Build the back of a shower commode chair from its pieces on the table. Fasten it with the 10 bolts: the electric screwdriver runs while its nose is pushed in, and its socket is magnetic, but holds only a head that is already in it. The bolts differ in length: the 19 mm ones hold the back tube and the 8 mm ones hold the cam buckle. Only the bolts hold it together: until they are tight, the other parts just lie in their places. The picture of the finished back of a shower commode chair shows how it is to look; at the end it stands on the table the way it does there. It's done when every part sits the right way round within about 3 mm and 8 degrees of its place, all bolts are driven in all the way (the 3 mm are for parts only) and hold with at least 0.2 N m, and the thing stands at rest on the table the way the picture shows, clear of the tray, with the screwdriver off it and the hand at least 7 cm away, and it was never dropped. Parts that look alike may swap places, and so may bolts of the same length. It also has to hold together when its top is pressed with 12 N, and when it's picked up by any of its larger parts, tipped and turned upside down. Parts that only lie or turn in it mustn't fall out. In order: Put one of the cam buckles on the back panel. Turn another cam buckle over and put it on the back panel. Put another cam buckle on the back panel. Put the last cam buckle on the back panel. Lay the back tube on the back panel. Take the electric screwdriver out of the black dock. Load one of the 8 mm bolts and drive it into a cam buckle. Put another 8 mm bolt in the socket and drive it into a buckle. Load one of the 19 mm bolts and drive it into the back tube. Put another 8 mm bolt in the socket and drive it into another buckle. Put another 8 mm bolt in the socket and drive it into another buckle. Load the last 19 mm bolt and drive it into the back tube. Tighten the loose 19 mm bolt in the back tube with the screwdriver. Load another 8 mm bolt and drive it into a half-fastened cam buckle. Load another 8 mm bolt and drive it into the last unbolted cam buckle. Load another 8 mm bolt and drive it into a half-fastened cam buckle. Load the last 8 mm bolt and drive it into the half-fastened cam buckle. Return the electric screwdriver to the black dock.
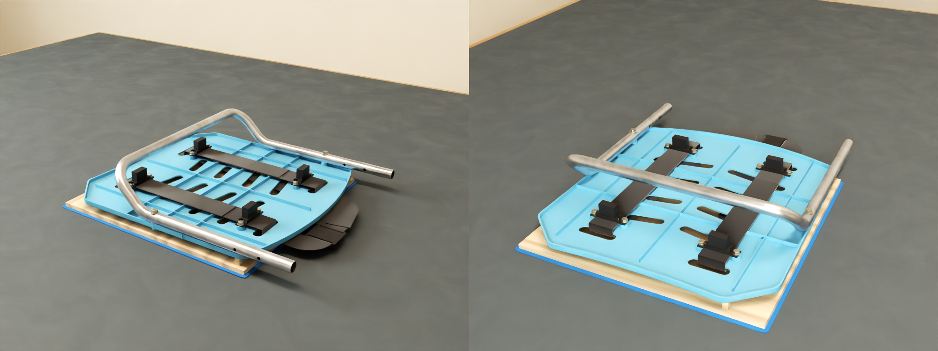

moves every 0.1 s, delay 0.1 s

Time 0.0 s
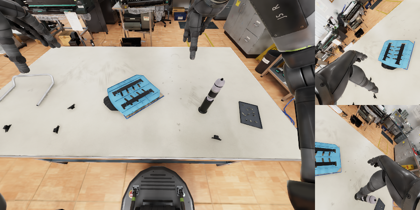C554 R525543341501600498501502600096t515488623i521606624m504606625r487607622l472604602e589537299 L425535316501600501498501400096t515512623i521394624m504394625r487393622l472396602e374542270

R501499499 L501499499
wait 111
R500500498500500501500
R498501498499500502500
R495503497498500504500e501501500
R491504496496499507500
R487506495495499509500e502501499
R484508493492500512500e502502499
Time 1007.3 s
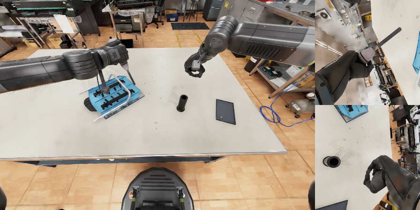C554 R544585356541591511427525564000t517540606i519553608m506545565r490542558l478541552e604528287 L457565369473538589406508468000t536437603i520464570m506466570r491469565l478471564e381537279

R480500496507467506500 L528504485499508496500r498488488
R480502494508467506500 L526504483499508496500
R479504490508467506500e511519496 L526505481499508496500
R479508486509467507500 L525505481498507497500
R477511481510467507500 L525505480498507497500
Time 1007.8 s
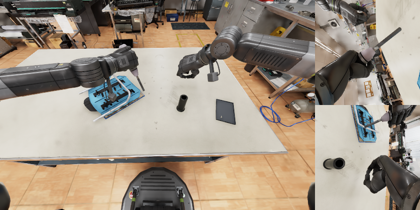C554 R534587355518590539402511519000t517540606i519553608m506545565r490542558l478541552e610536285 L470568362487540591403514480000t536437603i520464570m506466570r491469565l478471564e383540282

R477517474512468507500 L524506480498507497500
R475521467513468508500e513528490 L525506479499507497500
R474524462514469508500 L524506479499506497500
R474525460514469509500 L524506480499506497500
R473527460514469509500i501496497 L521509482498505497500
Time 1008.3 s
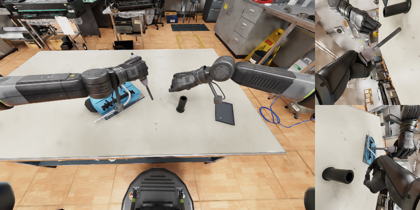C553 R521597344486581557403501474000t517540606i519553608m506545565r490542558l478541552e614548283 L480573354498542591402517489000t536437603i520464570m506466570r491469565l478471564e385544285

R473527461514469509500 L519508485499505497500
R473527461514468508500 L517509486499504498500
R475525463513470508500 L514509487499503498500
R479519469511475507500e494530499 L510508490500502499500
R484513478508482505500 L507507493e504505504
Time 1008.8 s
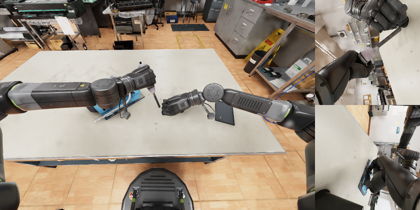C553 R507609326447564556427500431000t517540606i519553608m506545565r490542558l478541552e615566280 L489578348505543590402521496000t536437603i520464570m506466570r491469565l478471564e388549288

R492507488505490503500 L504507496r499487489
R497502495 L502505497
L501504497
hold
Lm499488489
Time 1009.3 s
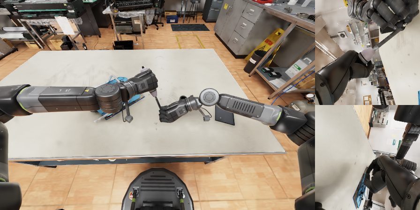C553 R504611322438559552436501423000t517540606i519553608m506545565r490542558l478541552e614572279 L490581347506542590402521496000t536437603i520464570m505466570r491469565l478471564e389552289

hold
hold
L500498499499500500500
hold
hold
hold
Ll500488483
hold
Lr498487488
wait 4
L500500499m500488489
L501502498499500500500
L501504498
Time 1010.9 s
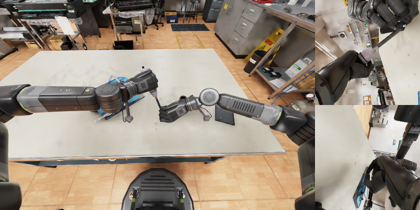C553 R504611322438559552436501423000t517540606i519553608m506545565r490542558l478541552e614572279 L491581347506543590402521496000t536437603i520464570m505466570r491469565l479471564e389552289

L502503497
L501503497
L501501497
L501501498
hold
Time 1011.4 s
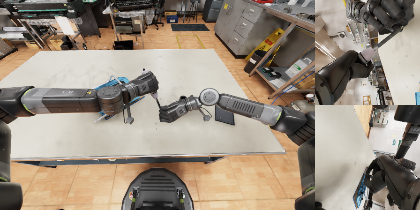C553 R504611322438559552436501423000t517540606i519553608m506545565r490542558l478541552e614572279 L491583346506543590402521496000t536437603i520464570m505466570r491469565l479471564e389554289

hold
L500499499l499489484
Li501491484
hold
hold
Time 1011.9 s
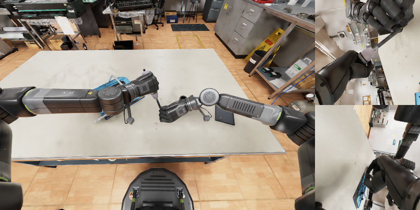C553 R504611322438559552436501423000t518540606i519553608m506545565r490542558l478541552e614572279 L491583346506543590402521496000t536437603i520464570m505466570r491469565l478471564e390554290

hold
Lm500488490
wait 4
Rt500506497i501494496
Rt501513493i502488492m500500501r500500501l500499501
Rt503520487i505482486 L500500499499500501500
Rt503521485i505480484m500500499r500500499l500500499 L500504501497501500500
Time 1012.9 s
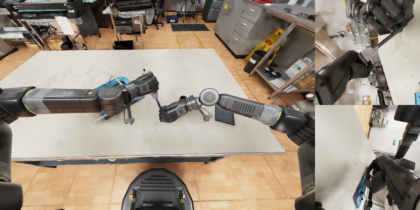C553 R504611322438559552436501423000t518540606i519553608m506545565r490542558l478541553e614572279 L491583346506543590402521496000t536437603i520464570m506466570r491469565l478471564e390554290

Rm500500498 L501507503495502499500
Rr500501498 L501511503494502498500i502490485
Rl500501499 L502512502494502498500m500488489
Rm500500499 L503510499
L503507497i501490485
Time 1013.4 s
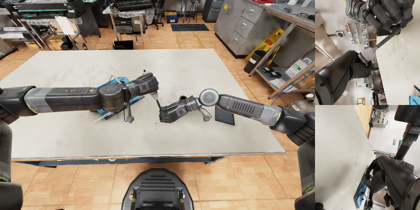C553 R504612322438559552436501423000t518541606i519553608m506545564r490543556l478542551e614572279 L492587348509550586403523497000t536437603i520464570m506466570r491469565l478471564e390554290

L503504496
L502503497
hold
hold
hold
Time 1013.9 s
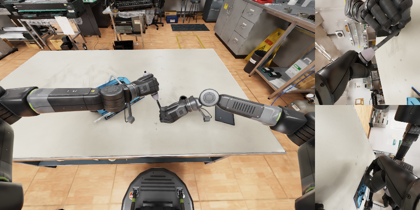C553 R504612322438559552436501423000t519541606i519552608m506545563r490543556l478542551e614572279 L492589348509551585403523497000t536437603i520464570m506466570r491469565l478471564e390555290

Ri505480483
Lr499487489
Rt501520486i505480484
Rt500517488i504482486 Ll500488484
Rt500508496i502492495 L500497498
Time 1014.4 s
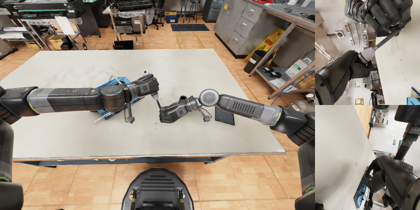C553 R504612322438559552436501423000t519542606i519552608m506545563r490543556l478542551e614572279 L492589348509551585403523497000t536437603i520464570m506466570r491469565l478471564e390555290

Rt500499500i500500499 L498493499m499488490
Ri500501500 L497490499
Rt499498500i499502500 L497489499502499501500e499493499
Rt500497500i500502500 L497487498503498501500
R500500499t500495500i499504500 L497485497503497502500
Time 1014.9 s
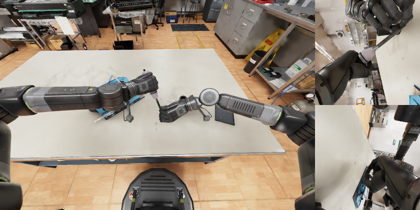C553 R504611322438558552436501423000t519540607i519554608m506545563r490543556l478542551e614572279 L491586348508550586403522496000t536437603i520464570m505466570r491469565l479471564e389554289

Rt500497500i499505500m500500501r500499501l500500501 L494485497501492504500m500488489
Rt499498500i499503500m500499505r500498503l501498503 L491484497499486507500e512478510
Rm500498507r500497504l501497504 L489483496498482509500
Rm500499507r500499506l500499503 L489482493498480509500r498487488
Rt499500500m500500503r500499505l500500502 L489481492498479509500
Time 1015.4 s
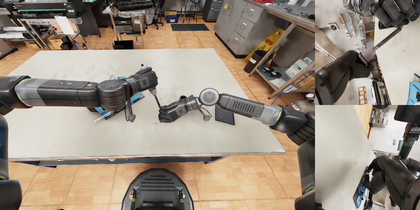C553 R504611322438559552436501423000t519536607i518558608m506543570r490540561l478540555e614571279 L486578346485549586404512476000t536437603i520464570m506466570r491469565l479471564e394544293

Rm500500502r500500504l500500502 L489482492497479508500
Rm500500502 L492487494497484506500
Rr500500502l500500502 L496492496
Rm500500502l501500502
Rm500501502
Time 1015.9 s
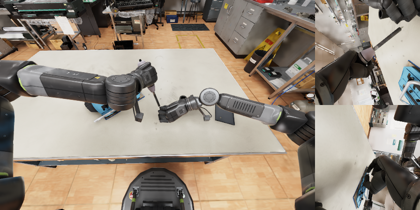C553 R504611322438559552436501423000t518536607i518558608m506543572r490540565l478540557e614571279 L483574344463549579410503456000t536437603i520464570m505466570r491469565l479471564e401538297

Rl501500501
Rl500500501
hold
hold
L500499499500500499500
Ll499489483
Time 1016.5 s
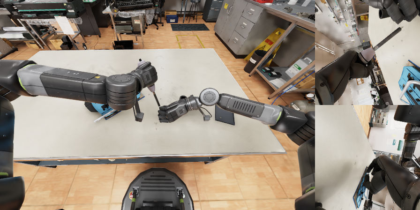C553 R504611322438559552436501423000t518536607i518558608m506544574r490540566l479540559e614571279 L483574344463549579410503456000t536437603i520464570m506466570r491469565l479471564e402538297

hold
hold
hold
Lr499487488
hold
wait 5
